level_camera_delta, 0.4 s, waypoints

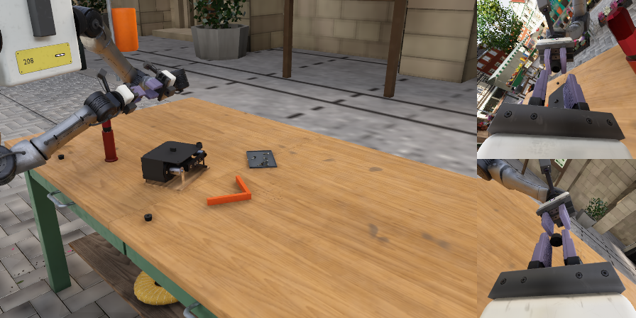R -345 352 1404, 45 0 89, 63 -71 -32, 21. L -316 353 1461, -46 0 -89, -45 86 23, 29. Base. Camera 1363, -1 39 92, 100 2 0

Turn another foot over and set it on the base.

R500500500500500500479 L482498464 B500500500
